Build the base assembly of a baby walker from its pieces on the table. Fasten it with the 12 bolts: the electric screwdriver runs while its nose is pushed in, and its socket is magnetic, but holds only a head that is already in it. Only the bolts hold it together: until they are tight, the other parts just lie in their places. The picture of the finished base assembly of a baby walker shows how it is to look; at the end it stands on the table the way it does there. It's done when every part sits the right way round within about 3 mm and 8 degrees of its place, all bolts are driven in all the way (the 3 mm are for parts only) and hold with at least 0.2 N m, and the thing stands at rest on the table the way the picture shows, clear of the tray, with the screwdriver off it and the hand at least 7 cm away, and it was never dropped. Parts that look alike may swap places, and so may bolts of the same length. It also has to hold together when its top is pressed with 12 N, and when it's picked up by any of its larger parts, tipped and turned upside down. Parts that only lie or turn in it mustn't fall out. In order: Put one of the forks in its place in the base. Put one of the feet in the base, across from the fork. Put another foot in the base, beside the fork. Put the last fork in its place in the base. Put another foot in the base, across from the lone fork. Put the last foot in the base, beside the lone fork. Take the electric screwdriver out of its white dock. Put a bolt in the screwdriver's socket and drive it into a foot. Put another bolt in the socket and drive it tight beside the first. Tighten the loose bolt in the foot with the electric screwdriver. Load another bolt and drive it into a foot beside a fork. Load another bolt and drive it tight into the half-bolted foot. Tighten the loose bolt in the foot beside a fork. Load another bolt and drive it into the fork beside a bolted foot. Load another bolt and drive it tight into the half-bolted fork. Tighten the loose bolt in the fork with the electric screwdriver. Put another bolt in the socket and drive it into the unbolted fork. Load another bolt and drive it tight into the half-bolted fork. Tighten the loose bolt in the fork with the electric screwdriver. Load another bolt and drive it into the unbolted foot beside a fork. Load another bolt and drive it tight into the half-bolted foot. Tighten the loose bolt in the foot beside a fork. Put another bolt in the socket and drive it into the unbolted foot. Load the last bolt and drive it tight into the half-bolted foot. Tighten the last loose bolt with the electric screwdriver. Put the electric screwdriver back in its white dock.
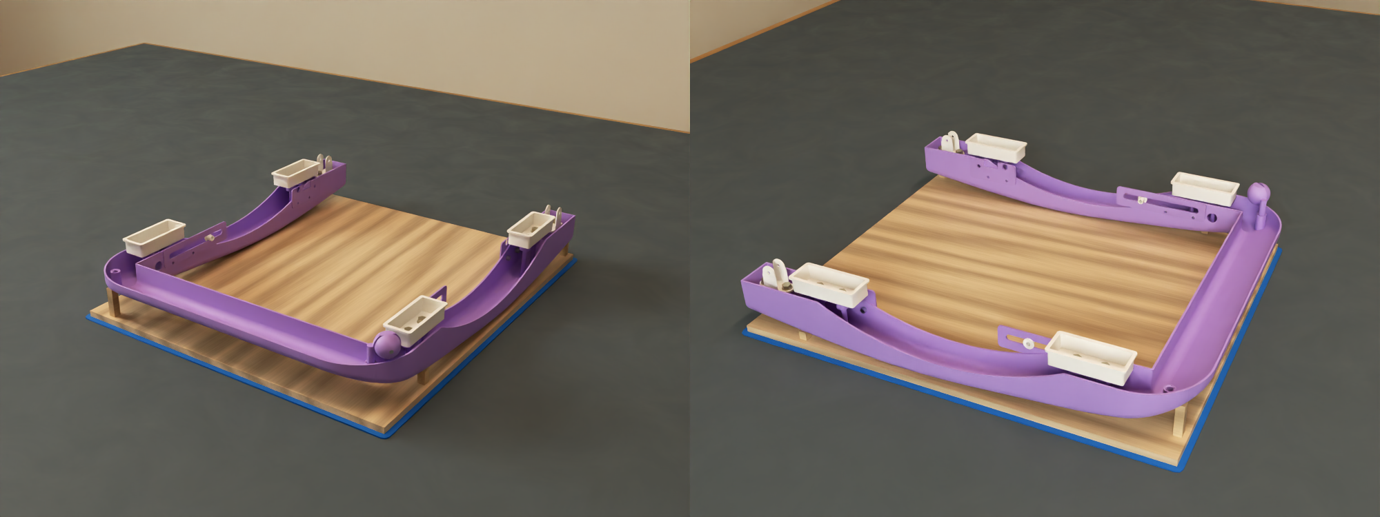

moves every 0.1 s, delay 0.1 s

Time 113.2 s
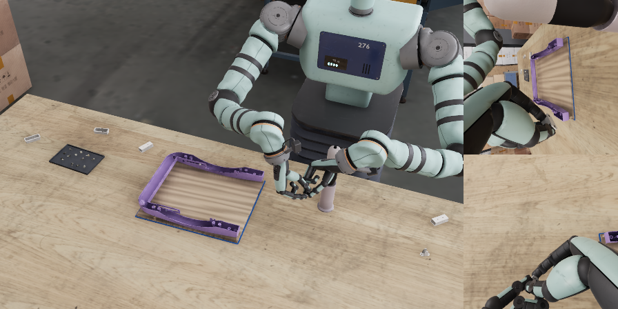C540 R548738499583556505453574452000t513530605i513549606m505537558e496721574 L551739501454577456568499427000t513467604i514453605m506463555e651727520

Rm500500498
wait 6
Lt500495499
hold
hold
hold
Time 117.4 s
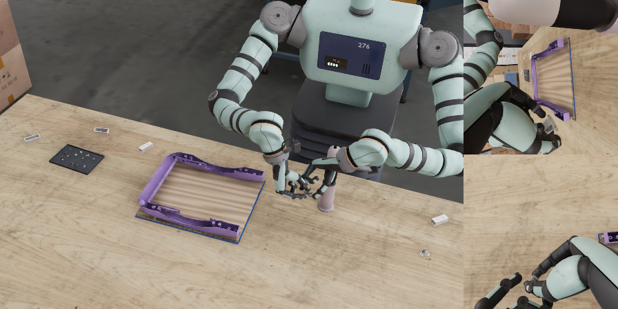C540 R547737499583556505453574452000t513530605i513549606m505537555e495720574 L552737502454577456568499427018t513482605i513439605m505464562e652726520

R489497501497499501500 L511489505e507499500
R485500500495497503500 L514489502
R481503500493495505500 L517493497
R478507500491494507500 L521498491
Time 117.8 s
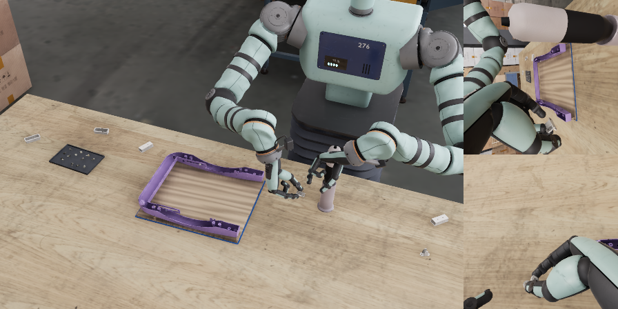C540 R542738499581559505452570447000t513530605i513549606m505537555e493721576 L557734503454577456568499427018t513482605i513439605m505464562e655726520

R476511500489493508500 L523502486
R475513500488493509500 L524504483
R475513500488493509500 L525505482
R475512501488492509500 L523505484
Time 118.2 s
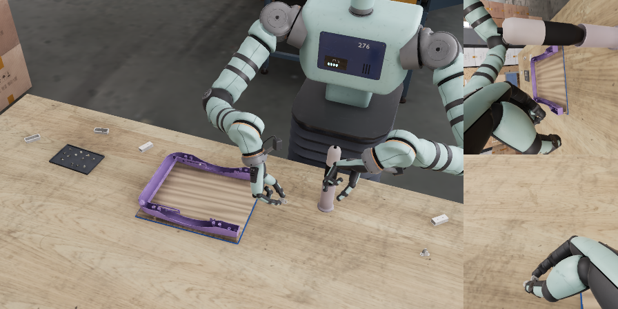C540 R531743498572569502451554431000t513530605i513549606m505537555e491725581 L567735496453577456568499427018t513482605i513439605m505464562e664724521

R474513501487492509500 L519504487
R474513501487492509500 L514502490
R474514502488493509500 L508501494
R474514503488493509500 L504500498
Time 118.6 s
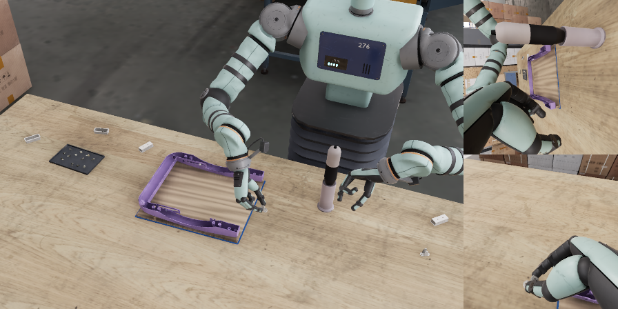C540 R519750498562578497455533417000t513530605i513549606m505537555e489729589 L574737490453577456568499427018t513482605i513439605m505464562e670724522

R474514502487492509500e501511517
R475514500487492508500
R479514501489493507500 L500499501
R482514502491495507500
